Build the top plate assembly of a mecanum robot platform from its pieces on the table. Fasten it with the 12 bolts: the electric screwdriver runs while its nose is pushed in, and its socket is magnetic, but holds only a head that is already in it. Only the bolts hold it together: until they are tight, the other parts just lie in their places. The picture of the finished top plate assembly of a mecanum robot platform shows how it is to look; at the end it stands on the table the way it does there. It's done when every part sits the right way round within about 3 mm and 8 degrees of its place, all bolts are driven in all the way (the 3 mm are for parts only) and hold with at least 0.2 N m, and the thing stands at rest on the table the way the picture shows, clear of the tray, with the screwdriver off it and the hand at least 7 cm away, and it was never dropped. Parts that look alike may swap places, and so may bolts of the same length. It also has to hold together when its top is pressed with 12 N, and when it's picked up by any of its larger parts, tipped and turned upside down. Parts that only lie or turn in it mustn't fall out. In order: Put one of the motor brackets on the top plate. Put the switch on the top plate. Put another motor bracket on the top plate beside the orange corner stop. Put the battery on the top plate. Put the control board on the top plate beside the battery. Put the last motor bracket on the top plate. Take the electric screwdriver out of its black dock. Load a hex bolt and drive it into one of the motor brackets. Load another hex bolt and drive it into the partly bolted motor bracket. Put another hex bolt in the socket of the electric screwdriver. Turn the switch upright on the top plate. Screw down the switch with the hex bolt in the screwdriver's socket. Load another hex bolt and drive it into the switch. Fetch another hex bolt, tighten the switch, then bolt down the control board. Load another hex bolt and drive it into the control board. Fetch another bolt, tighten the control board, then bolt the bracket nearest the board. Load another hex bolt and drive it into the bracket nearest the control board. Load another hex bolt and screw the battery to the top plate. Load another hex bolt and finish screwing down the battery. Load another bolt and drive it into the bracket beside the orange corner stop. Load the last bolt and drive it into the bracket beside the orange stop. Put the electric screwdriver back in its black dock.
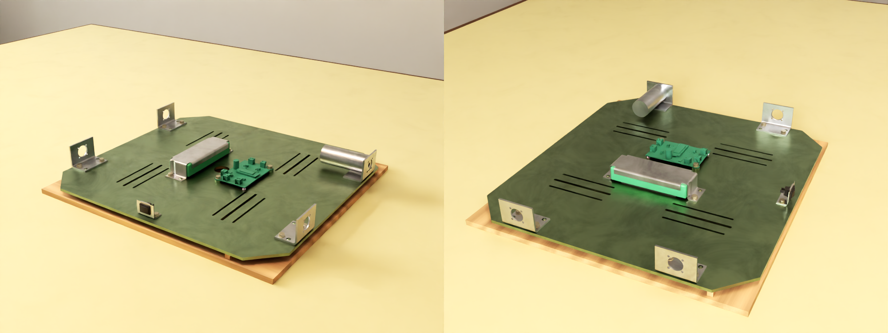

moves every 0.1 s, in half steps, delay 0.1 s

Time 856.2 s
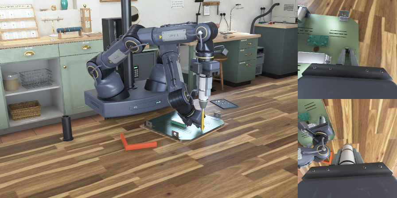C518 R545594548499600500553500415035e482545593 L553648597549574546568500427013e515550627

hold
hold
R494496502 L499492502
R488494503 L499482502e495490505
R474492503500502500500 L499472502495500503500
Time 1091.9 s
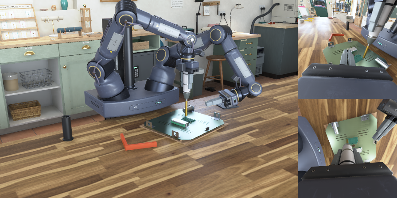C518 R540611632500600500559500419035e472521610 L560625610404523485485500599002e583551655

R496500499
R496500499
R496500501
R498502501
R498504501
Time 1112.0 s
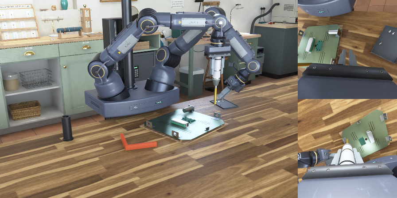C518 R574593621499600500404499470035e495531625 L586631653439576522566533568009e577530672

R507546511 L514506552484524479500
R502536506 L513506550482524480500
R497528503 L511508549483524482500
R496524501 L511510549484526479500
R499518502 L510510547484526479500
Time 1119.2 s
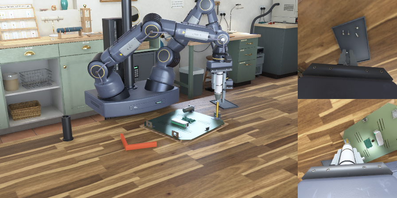C518 R577610623499600500404500470035e499536625 L596650687499600500600501496009e572517700

R501500504 L496512499500492500500
L496510499
R498498501 L496506501
R498500499 L498504501
L498502501
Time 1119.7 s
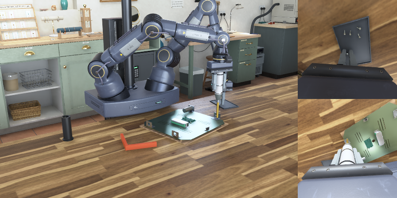C518 R577610624499600500404500470035e500537625 L596652687499600500600501501009e574519698

R498500501
hold
R497500503
hold
R496500501
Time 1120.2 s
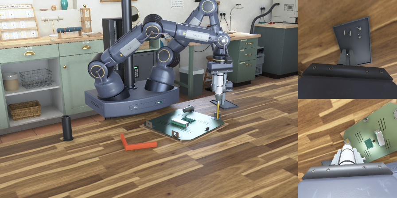C518 R577611624499600500404500470035e500537625 L596653687499600500600501501009e574519698

hold
hold
R498498501
R498500501 L498498501500500500491
R496500501
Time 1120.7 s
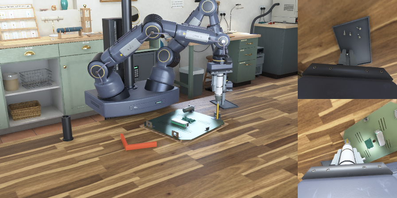C518 R577612624499600500404500470035e500537625 L596653687499600500600501501009e574519698

hold
hold
hold
hold
L501498502
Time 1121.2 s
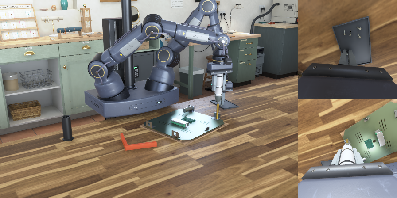C518 R577612624500600500404500470035e500537625 L596653687499600500600501501006e574519698

L504496501
L508496500
L506498500
L504498501499500498515
L502498501499500498503
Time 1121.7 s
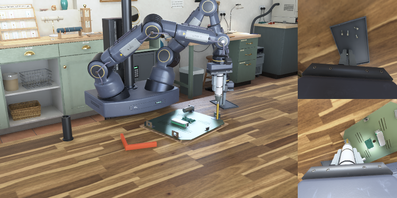C518 R577612624500600500404500470035e500537625 L598653687499600500600501501006e575520699

L498498501
L498494499
L498488499
L497486490496500499500
L497488480492500500500
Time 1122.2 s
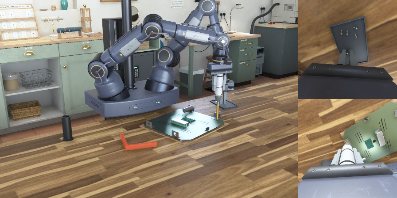C518 R577612624500600500404500470035e500537625 L598651687500600499600500501008e574519699

L498492478490500501500
L500494485492500500500
L500496492
hold
hold
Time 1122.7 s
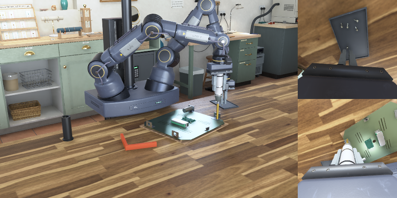C518 R577612624500600500404500470035e500537625 L598650683499600493600501501008e573518702

hold
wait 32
R498500501 L498504501
L498510501
R498504501 L498512501
R496508501 L496510501
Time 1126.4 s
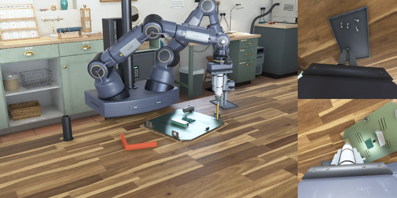C518 R577612624500600500404500470035e500537625 L598652683499600493600501501008e574519701

R496508501 L496506501
R496508501 L498502501
R498508501
L498500499
hold
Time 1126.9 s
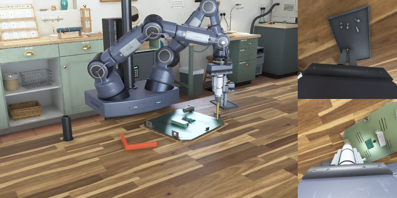C518 R577613624499600500404500470035e500538625 L598653683499600493600501501008e576521701

hold
R498506501
hold
hold
hold
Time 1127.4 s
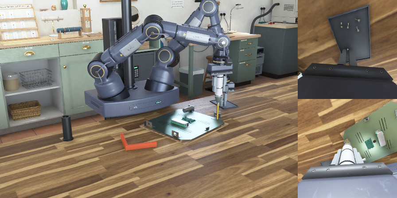C518 R577613624499600500404499470035e501538625 L598653682499600493600501501008e576521701

hold
hold
R496506501
hold
hold
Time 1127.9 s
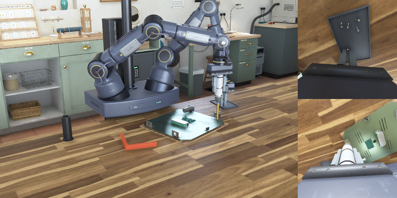C518 R577614624500600500404500470035e501538625 L598653682499600493600501501008e576521701

hold
hold
hold
hold
hold
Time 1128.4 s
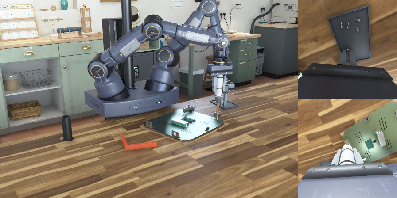C518 R577614624500600500404500470035e500538625 L598653682499600493600501501008e576521701

R496506499
hold
hold
hold
R498506501
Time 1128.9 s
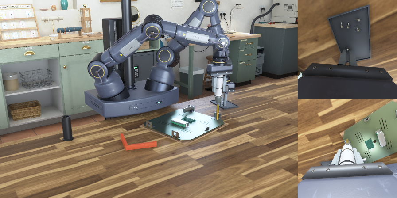C518 R577614623500600501404500470035e500538625 L598653682499600493600501501008e576521701

hold
hold
hold
hold
hold
